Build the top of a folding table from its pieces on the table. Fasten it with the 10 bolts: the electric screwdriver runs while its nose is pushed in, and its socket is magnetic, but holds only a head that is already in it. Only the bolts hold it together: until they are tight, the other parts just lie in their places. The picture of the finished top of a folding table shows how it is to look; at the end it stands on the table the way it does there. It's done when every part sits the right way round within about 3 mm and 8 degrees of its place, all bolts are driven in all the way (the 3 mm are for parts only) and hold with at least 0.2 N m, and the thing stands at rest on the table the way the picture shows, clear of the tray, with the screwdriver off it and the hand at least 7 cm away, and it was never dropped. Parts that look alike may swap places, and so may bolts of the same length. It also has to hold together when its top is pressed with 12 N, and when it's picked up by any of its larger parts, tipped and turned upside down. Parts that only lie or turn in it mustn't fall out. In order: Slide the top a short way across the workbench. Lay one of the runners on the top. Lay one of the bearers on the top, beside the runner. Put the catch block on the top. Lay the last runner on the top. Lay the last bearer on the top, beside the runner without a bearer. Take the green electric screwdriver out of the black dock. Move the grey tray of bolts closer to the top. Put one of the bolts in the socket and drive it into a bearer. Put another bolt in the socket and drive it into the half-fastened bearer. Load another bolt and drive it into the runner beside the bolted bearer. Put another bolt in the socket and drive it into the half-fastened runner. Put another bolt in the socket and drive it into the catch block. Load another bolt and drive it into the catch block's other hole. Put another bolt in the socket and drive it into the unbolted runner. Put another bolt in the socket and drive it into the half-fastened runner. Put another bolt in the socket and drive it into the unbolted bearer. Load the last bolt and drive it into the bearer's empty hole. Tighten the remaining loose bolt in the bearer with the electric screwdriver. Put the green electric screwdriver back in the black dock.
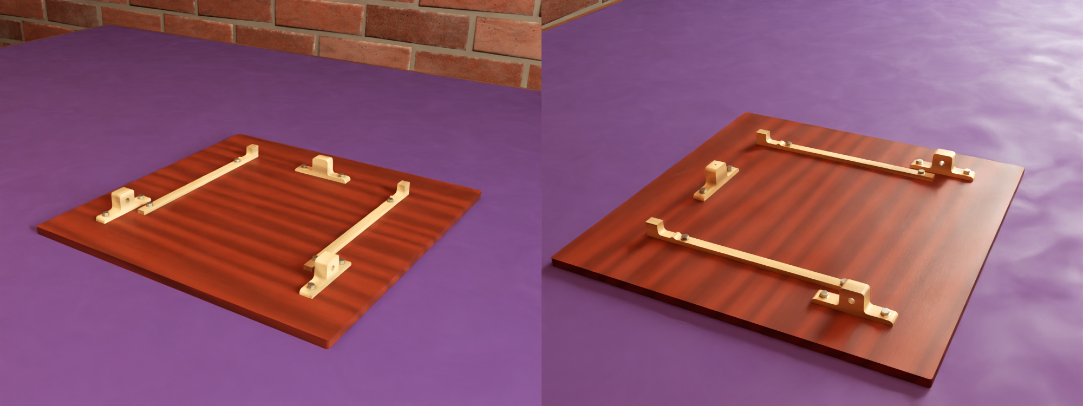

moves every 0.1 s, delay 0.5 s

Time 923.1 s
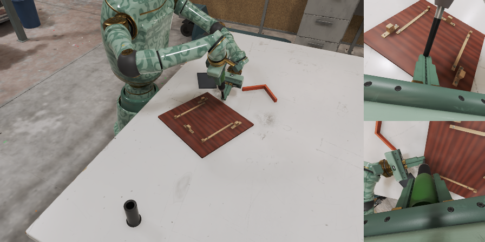C543 R540648473522589540460545420036e457612442 L548687489461553425411499545001e550651601

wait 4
L499499500500500500514
L499499500500500500508
hold
hold
L500500501500500500497
hold
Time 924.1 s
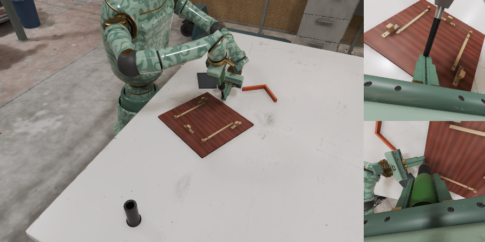C543 R540648473522589540460545420036e457612442 L548687489461553425411499545001e550651601

L500499501
R499496500 L500497502500500500503
R500494498 L501495504
R502493496499500501500 L502494506
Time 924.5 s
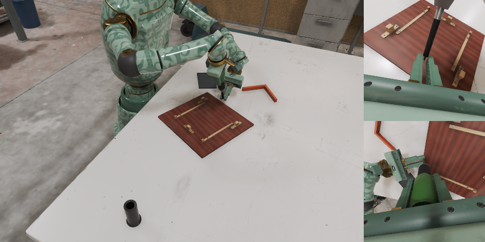C543 R540649473521589539460545420036e457612442 L548686489461553425411499545008e550651601

R506492494497500502500 L502494507
R511492492494500503500 L502493507
R518493490491500504500 L502493506
R524496489488500505500 L502495505
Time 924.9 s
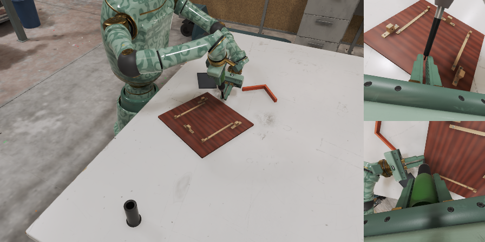C543 R540648473521589540460545420036e457612442 L548686490461553425411498545007e551651601

R529498487486500506500 L502497504
R532499486485500507500
R531500487485500507500
R527503489487500506500
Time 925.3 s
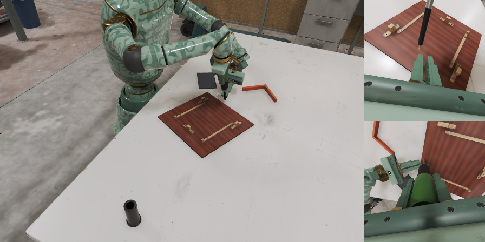C543 R543645470517592534459538417036e462609444 L549684492461553425411498545007e552650604

R521504491489500504500
R514504494492500503500
R508503496495500502500
R503503499
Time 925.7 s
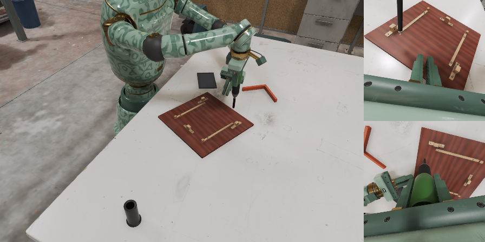C543 R556645464507599515456517412036e478604455 L550683494461553425411498545007e553649605

R501502500
R499500500
hold
hold
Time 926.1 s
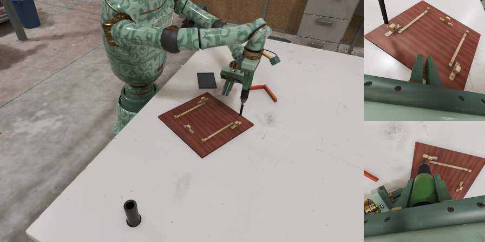C543 R564648461500600501455501411036e492603469 L550683494461553425411498545007e553649605

hold
hold
hold
hold
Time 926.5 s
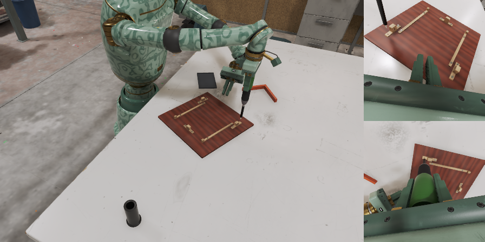C543 R565649461500600500455500410036e494604471 L550683494461553425411498545007e553649605

hold
hold
hold
hold
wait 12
